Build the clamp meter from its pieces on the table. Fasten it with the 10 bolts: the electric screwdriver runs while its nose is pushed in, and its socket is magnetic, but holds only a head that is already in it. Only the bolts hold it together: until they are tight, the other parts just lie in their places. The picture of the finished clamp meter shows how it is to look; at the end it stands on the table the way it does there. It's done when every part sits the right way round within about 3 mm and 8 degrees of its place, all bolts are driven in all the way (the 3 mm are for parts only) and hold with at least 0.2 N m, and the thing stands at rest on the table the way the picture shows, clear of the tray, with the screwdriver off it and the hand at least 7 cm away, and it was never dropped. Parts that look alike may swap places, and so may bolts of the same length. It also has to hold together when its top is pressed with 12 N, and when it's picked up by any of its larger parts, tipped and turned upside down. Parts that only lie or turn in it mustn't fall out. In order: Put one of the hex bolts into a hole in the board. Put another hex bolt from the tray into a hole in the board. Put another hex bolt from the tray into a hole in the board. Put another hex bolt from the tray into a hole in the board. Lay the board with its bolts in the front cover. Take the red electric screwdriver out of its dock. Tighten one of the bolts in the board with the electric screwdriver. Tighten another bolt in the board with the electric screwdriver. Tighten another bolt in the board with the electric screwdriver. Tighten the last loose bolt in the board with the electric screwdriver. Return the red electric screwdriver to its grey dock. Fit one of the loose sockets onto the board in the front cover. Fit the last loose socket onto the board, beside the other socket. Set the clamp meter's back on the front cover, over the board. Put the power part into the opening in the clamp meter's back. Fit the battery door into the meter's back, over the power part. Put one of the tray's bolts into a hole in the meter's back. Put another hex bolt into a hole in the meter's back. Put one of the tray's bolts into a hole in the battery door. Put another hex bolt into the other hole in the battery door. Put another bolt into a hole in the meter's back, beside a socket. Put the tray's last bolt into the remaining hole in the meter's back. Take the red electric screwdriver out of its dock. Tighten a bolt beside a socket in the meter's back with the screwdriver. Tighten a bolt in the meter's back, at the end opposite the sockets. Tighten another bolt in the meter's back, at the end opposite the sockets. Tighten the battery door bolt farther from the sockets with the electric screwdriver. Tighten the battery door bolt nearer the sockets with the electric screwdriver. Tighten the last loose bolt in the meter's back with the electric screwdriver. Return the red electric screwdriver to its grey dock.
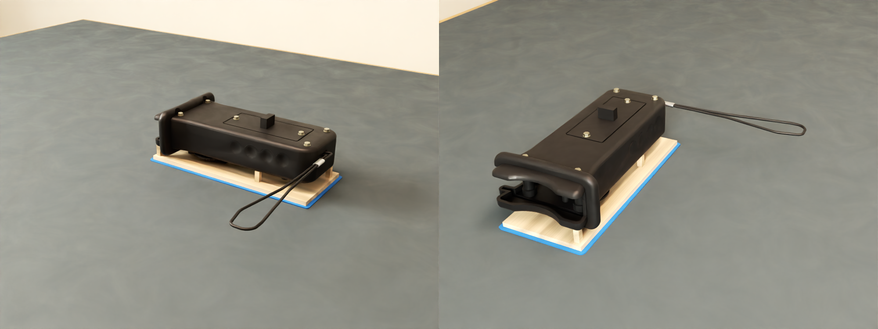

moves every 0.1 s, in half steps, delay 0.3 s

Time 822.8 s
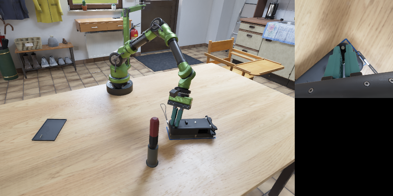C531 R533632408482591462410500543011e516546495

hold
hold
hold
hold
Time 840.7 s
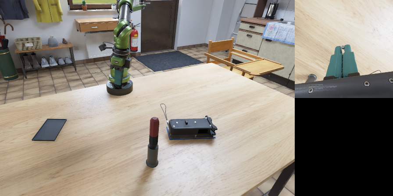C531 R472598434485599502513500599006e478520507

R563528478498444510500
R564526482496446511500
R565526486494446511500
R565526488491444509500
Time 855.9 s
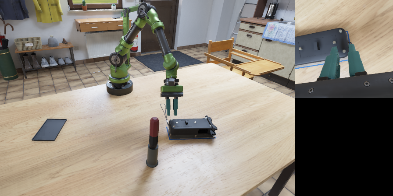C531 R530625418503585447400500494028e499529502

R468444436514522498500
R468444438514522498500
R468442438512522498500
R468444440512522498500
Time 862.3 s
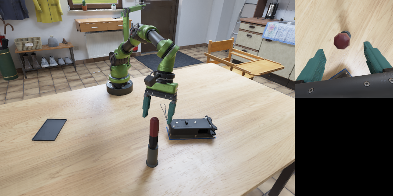C531 R510600376489596473408500539076e494548465

R494532485500520500500
R491532483500516500500
R492528485500510500500
R492524487
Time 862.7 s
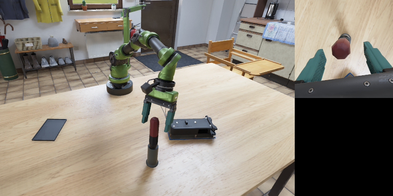C531 R509606373485596475415500552076e495554461

R494516491
R497508496
hold
hold
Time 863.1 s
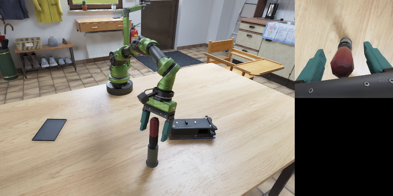C531 R507613369483596477420500559076e495560457

R500498500500500500460
R500498500500500500460
R500500498498500500460
hold
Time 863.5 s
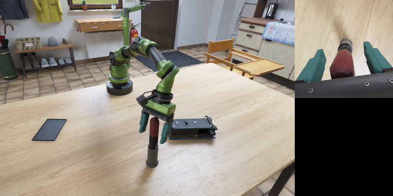C531 R507613369483596477419500559076e495560457

R500500500500500500460
R500500500500500500460
R500500500500500500460
R500500502500500500464
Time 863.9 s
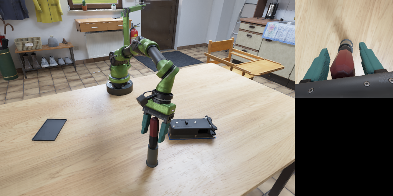C531 R507613369483596476419500559052e495560457

hold
hold
hold
hold
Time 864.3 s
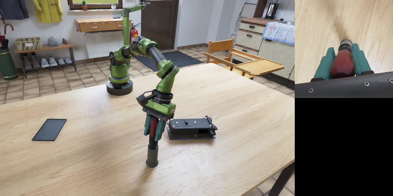C531 R507613369483595476419500559034e495559457

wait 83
R500498500
R500488500
R500476500
R500462500500500498500
R498452502498500498500
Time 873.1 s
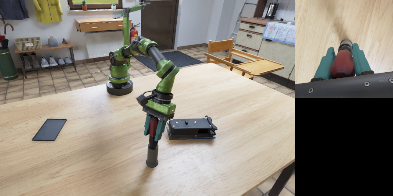C531 R507613369482595476419500559034e495559457

R499442506494500499500
R498438510491500497500
R498436512491500497500
R496438513491500497500e503462530
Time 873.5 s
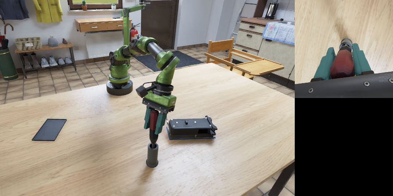C531 R507603369484595474419502559034e493556458

R496448513493500497500
R497462509496500499500
R499478504
R500492502498500500500
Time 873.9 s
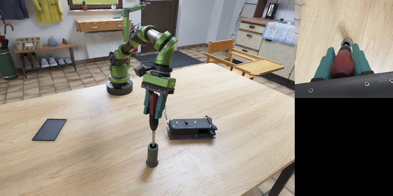C531 R506591372486594469420507559034e493550463

hold
R500498500
hold
hold
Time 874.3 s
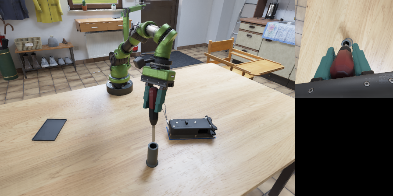C531 R506588373486593467420509559034e493547465

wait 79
R501498504500506498500
R501498508502516498500
R500496514506528497500
R501496520506538497500
R504496528508548497500
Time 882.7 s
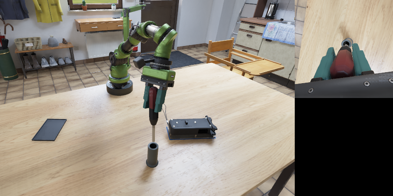C531 R506588373486594468422509562034e494547465

R505496532509558494500
R503498534507562493500
R504498536507564491500
R504498536505564491500
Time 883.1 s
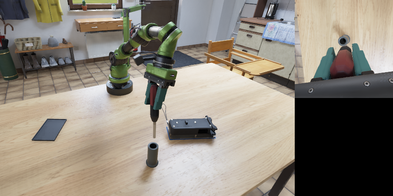C531 R507587378480595476441508580034e494551463

R505498534505564491500
R507498533503564491500
R507498531503564491500
R507496529501564492500
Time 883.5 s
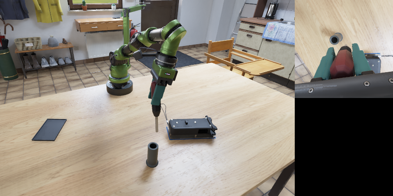C531 R507587385479597491486506599034e494555459

R508498527499564492500
R510496527499564494500
R510496525499566494500e518488522
R510496523497566496500
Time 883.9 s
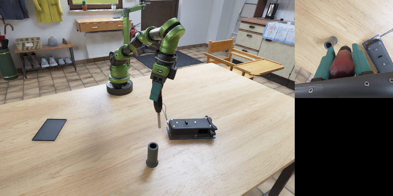C531 R509586392484599503535503594034e494554460

R511496520497564496500
R511498519497564496500
R509498519498564498500
R511498519500564500500
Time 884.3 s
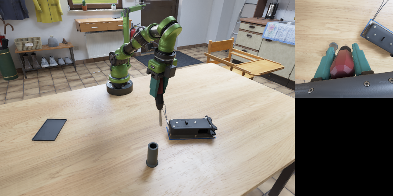C531 R511586397491599508576502565034e498551465

R513498516500564500500
R512498514500564500500e522508513
R514498514500564500500
R514498512502564500500
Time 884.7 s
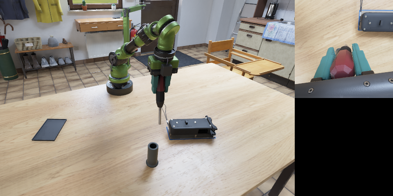C531 R514586401497599510598501521034e501549469

R514498510502566498500
R515500508502566498500
R515498508504564499500e511504508
R517498507504564497500e508498511
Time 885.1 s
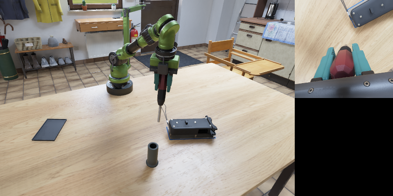C531 R517586404502599511596501472034e505551472

R517500505501564496500
R517502503503564495500e514502514
R519502503503564495500
R520498501501564496500
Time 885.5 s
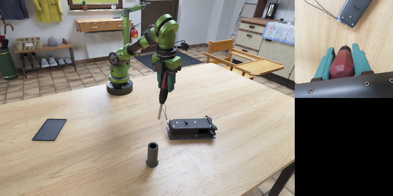C531 R520586406509599510570501429034e508552474

R520500501501564494500e521512517
R520500501501564492500
R520500499501566494500
R520500499499566494500e529530518
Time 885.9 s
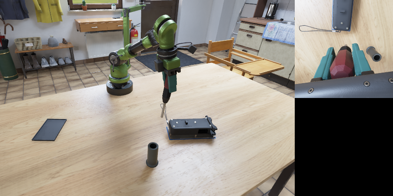C531 R525586407517598505528500404034e513555477

R520500499497564492500
R518500497497560492500
R516500498497554494500
R512500498497542496500
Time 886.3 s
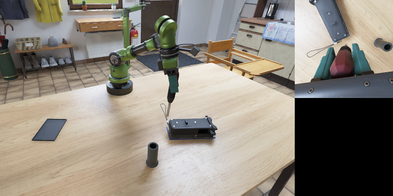C531 R529586407523597495479501402034e519560481

R508500499498532498500e512518510
R506498499500520498500
R502498500500508498500
hold
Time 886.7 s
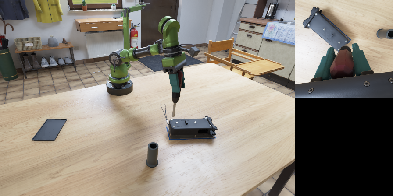C531 R533587406523596483440500420034e525569485

hold
R500498500
hold
Re499486506
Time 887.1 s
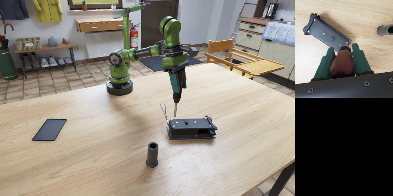C531 R533587406523595481435501424034e525569485

Re495466517
Re490450524
Re484446525
Re479444523
Re475444520
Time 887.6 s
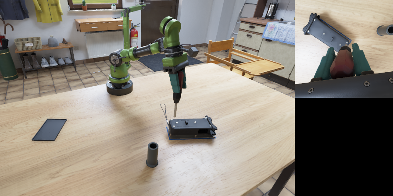C531 R533587406523595481435501424034e524566487

Re470446517
Re466446513
Re463448510
Re460452504
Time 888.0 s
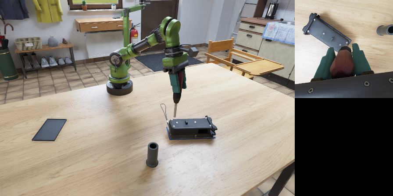C531 R533587406523595481435501424034e520554491

Re458456501
Re455458499
Re455462495
Re456468493
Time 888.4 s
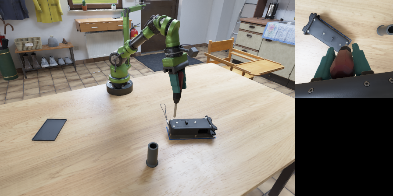C531 R533587406523595481435501424034e512543493

Re456472491
Re456476489
Re457480486
Re461482486
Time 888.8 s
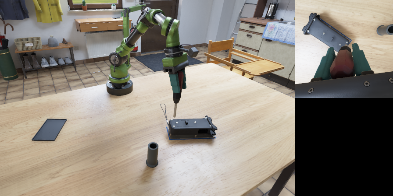C531 R533587406523596481434501425034e500533492

Re463486486
Re463488486
Re465490483
Re467492483
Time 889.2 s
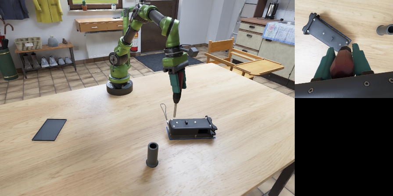C531 R533587406523596481434501424034e491529489

Re476496488
hold
hold
hold
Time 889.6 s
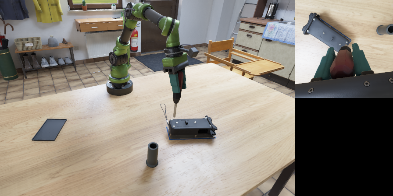C531 R533587406523596481434501425034e485528486

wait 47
R498502502
R495506505
R494516503
R496530501
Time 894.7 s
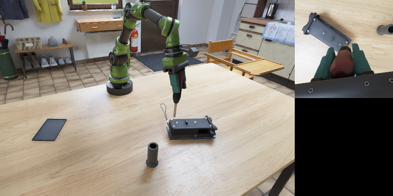C531 R533587406523596481434501424034e484528486

R498532500
R500528500
R502518500
hold
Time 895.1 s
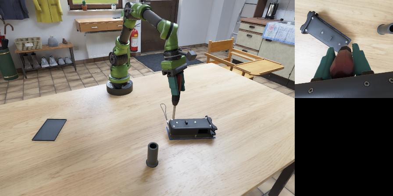C531 R532592407523596481434501424034e484527486

hold
hold
hold
hold
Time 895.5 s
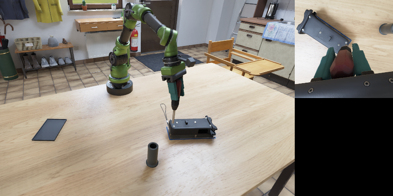C531 R532595406523596481434501425034e485528486

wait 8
R505502495
R510504488
R509504491
R504504497
R500504502
R500504502
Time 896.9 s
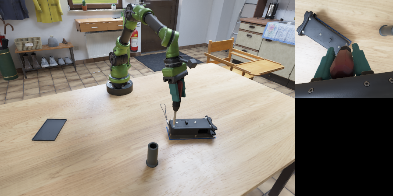C531 R534596405523596481434501424034e486529484

hold
hold
hold
hold
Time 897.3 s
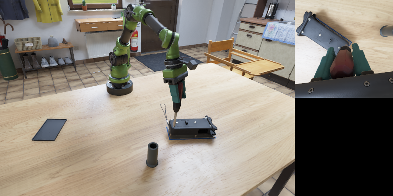C531 R534598405523596481434501425034e486529484

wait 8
R498498500
R498496500
hold
hold
hold
hold
hold
hold
hold
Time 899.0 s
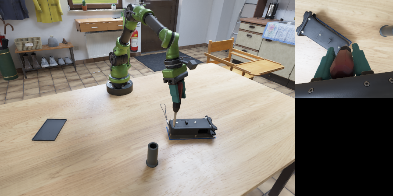C531 R534597405523596481434501424034e486529484

hold
hold
hold
hold
hold
hold
hold
R500498498
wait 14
R500500500
hold
R498502500
R498502500
hold
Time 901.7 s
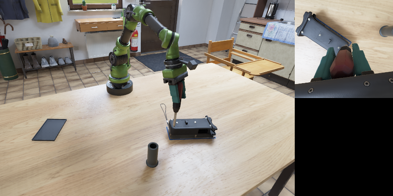C531 R534597405523596481434501424034e486529484

hold
R500500502
hold
hold
R498500500
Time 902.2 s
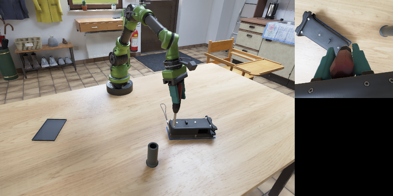C531 R534598405523596481434501425034e486529484

R498500502
R500502502
R500502500500500502500
hold
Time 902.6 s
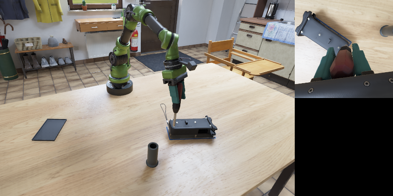C531 R534598405523595481434501424034e486529484

R498504500
R498506500
R500508500
R500508500
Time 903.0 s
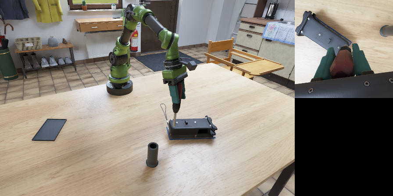C531 R534598405523595481434501425034e486529484

R498508500
R498510500
R498512500
hold
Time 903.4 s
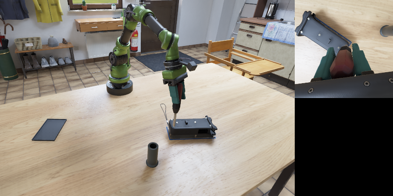C531 R534599405523595481434501425034e486529484

hold
R498508500
R498510500
hold
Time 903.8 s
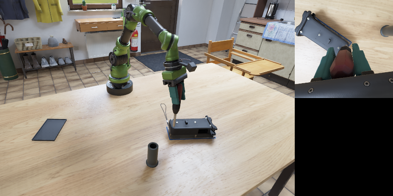C531 R534599405523595481434501424034e486529484

hold
hold
R498510500
hold
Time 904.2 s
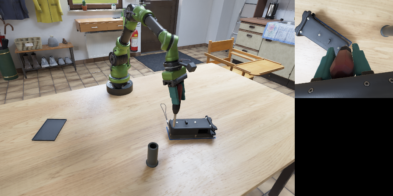C531 R534599405523595481434501424034e486529484

hold
hold
hold
R498510500
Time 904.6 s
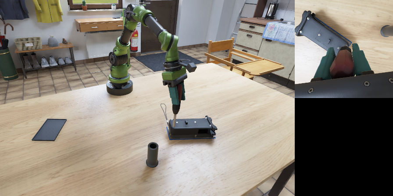C531 R534600405523595481434501424034e486529484

hold
hold
hold
R498510500
